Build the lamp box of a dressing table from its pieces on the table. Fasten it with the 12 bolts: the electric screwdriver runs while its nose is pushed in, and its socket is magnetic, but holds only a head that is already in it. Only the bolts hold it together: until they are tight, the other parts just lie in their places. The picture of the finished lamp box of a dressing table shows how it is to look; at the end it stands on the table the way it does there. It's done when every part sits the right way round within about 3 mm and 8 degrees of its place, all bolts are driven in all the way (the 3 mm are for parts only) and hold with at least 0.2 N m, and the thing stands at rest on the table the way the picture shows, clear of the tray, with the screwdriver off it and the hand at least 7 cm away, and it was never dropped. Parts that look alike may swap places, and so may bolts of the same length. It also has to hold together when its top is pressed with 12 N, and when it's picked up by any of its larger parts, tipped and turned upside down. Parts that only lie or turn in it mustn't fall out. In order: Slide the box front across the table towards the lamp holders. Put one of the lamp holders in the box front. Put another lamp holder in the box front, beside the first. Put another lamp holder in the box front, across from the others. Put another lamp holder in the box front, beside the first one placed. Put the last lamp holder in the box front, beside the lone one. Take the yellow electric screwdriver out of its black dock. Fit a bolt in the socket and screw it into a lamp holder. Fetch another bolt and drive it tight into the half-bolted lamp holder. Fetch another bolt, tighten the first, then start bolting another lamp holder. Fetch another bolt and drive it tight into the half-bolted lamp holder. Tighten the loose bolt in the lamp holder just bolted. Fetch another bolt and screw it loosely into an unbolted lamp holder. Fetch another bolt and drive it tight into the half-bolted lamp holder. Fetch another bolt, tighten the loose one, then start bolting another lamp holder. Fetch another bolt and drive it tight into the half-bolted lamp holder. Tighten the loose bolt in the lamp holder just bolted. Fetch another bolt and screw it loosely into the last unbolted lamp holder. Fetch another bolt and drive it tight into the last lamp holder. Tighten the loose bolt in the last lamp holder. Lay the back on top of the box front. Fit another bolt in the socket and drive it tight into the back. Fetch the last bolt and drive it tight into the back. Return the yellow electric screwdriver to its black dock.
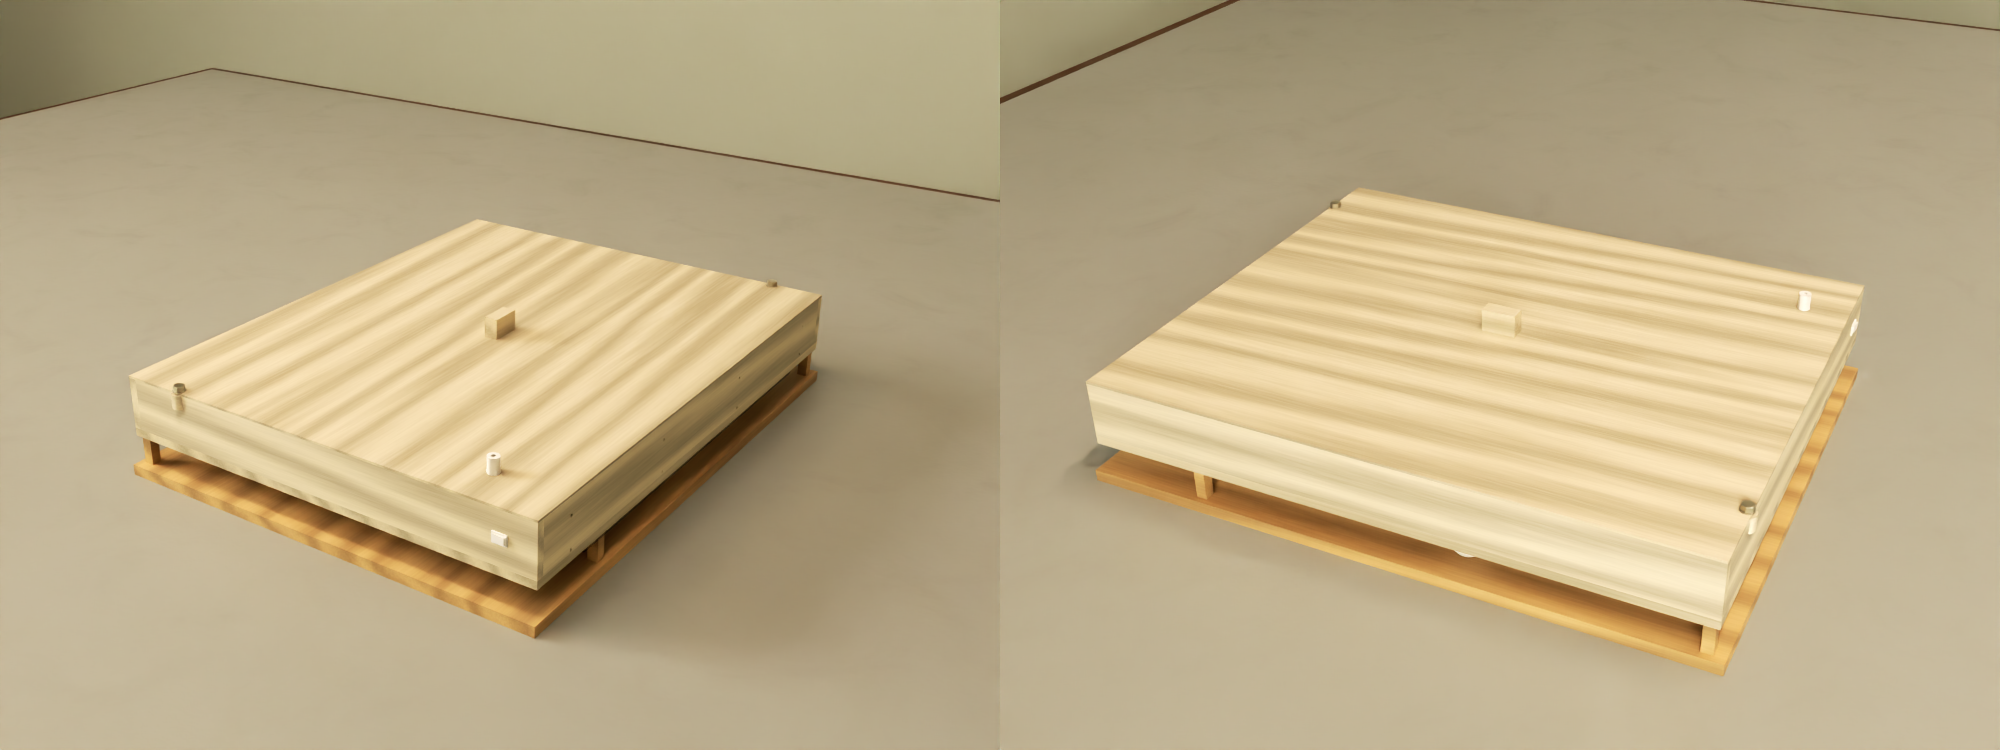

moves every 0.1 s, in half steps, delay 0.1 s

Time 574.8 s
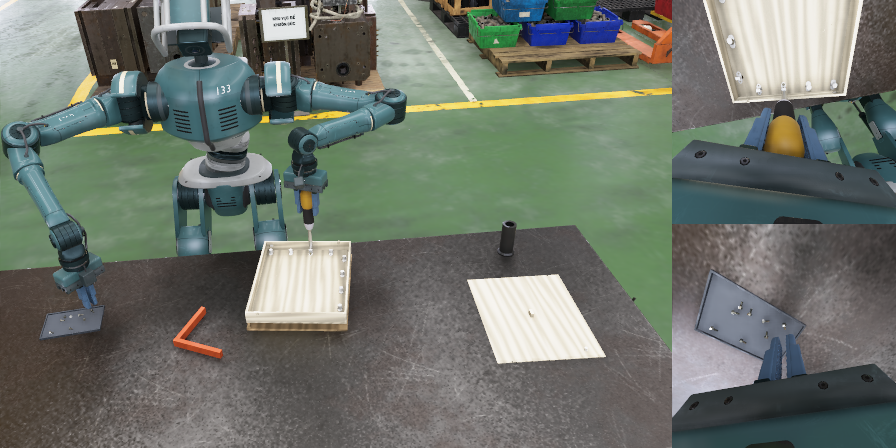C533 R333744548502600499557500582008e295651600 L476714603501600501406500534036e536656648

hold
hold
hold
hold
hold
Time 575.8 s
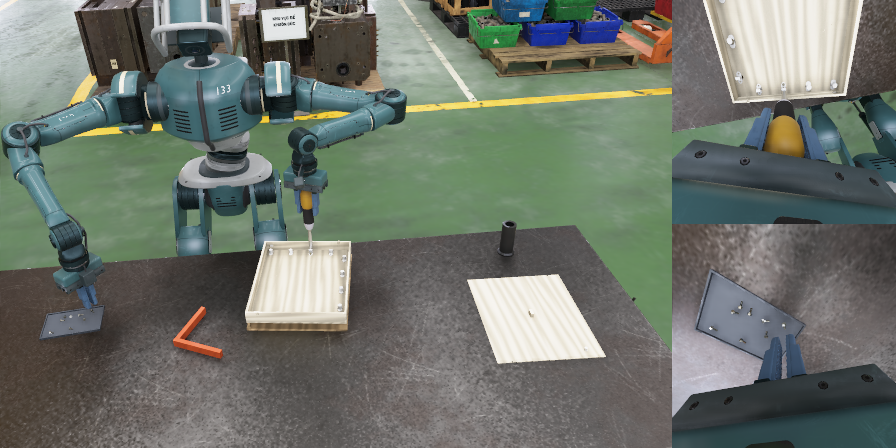C533 R333744548502600499557500582008e295651600 L476714603501600501406500534036e536656648

hold
hold
L501502498500498500500
L501498498500496500500
L502496501498494499500
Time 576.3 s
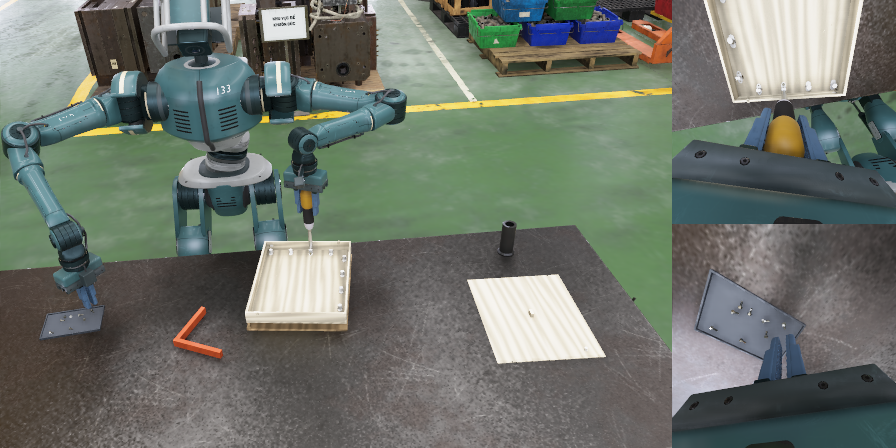C533 R333744548502600499557500582008e295651600 L476713603501600501406500533036e536656648

L501494503498494499500
L501490503
L500486500
hold
hold
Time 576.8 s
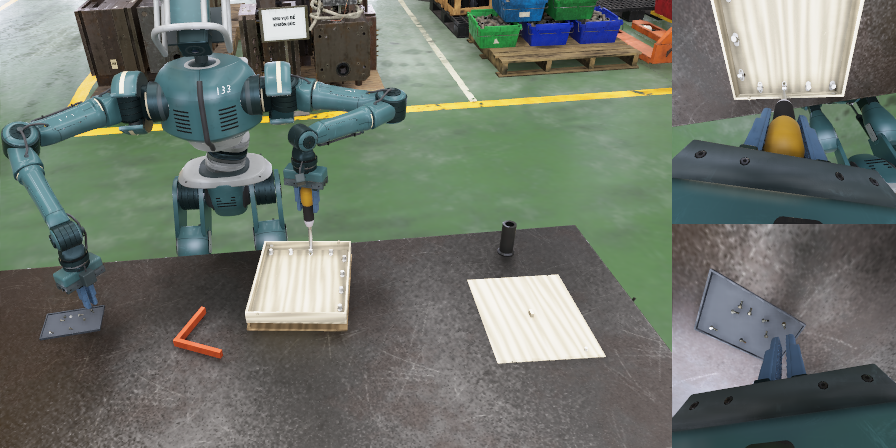C533 R333744548502600499557500582008e295651600 L476711603501600501405501531036e536656648

hold
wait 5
L500492500
L502484501
L503484499
L501488498
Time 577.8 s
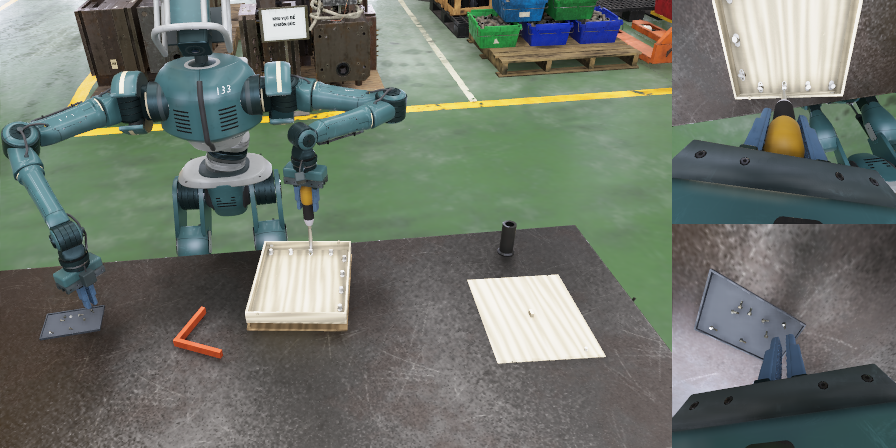C533 R333744548502600499557500582008e295651600 L477710603501600501405501531036e536655648

L500494491500502500500
L500498482500504500500
L499498479500506500500
L498498481500506500500
L498498487
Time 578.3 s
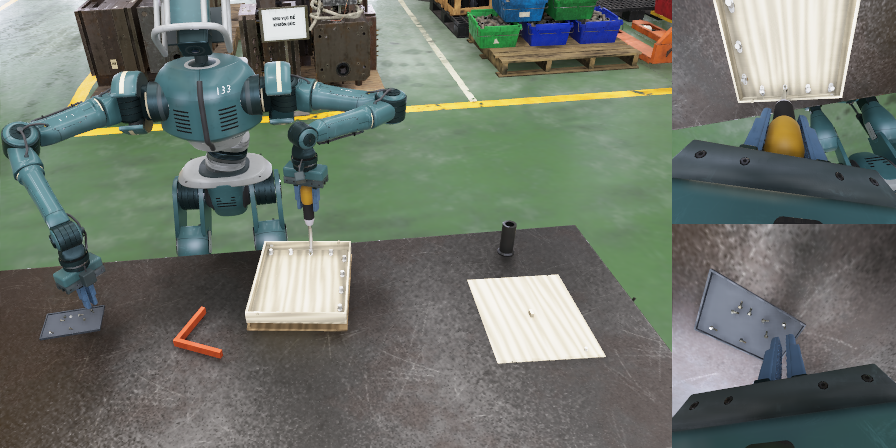C533 R333744548502600499557500582008e295651600 L477709600501600501406500533036e535655646

L498498495
hold
hold
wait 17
L500502500
L497504501
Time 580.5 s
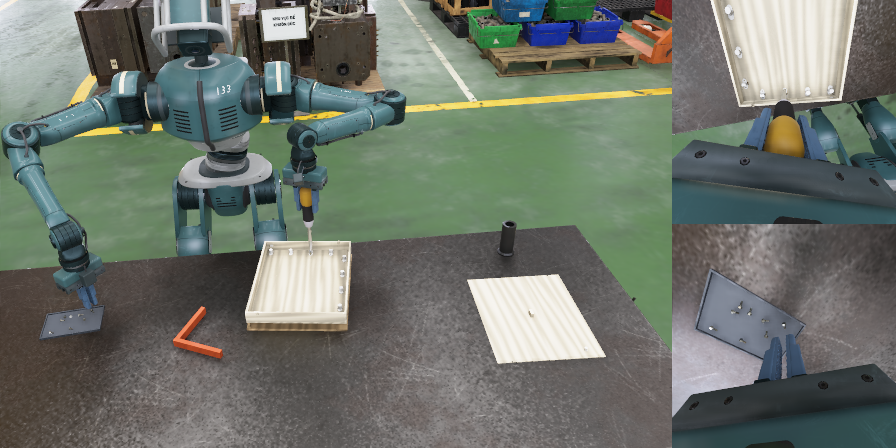C533 R333744548502600499557500582008e295651600 L477709598501600501406501534036e535656644

L497506501
L498506499
L500506500
L500506500
L500506500
